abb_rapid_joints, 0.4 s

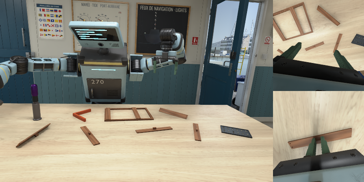R joints 130 58 -119 59 106 -73 -108, 571 -564 779, 0 0 -100, 97 26 0, 17. L joints 159 64 -98 100 111 -112 15, 455 379 1072, 0 0 -100, 42 91 1, 110. Torso joints 324. Base. Camera 1458 104 1194, -97 11 -23, 10 99 4
T_ROB_R: MoveAbsJ [130.4,58.0,-119.4,58.7,105.8,-72.9,-107.7], vmax, fine, tool0;
T_ROB_R: g_MoveTo 16.7;
T_ROB_L: MoveAbsJ [159.1,63.7,-97.6,100.5,111.1,-111.6,14.6], vmax, fine, tool0;
T_ROB_L: g_MoveTo 110.0;
Set_torso [323.9];
Set_base [0.0,0.0,0.0];

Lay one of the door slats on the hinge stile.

T_ROB_R: MoveAbsJ [131.3,58.3,-119.2,59.1,105.4,-73.9,-107.5], vmax, fine, tool0;
T_ROB_R: g_MoveTo 0.0;
T_ROB_L: MoveAbsJ [159.1,63.8,-97.5,100.6,111.1,-111.6,14.6], vmax, fine, tool0;
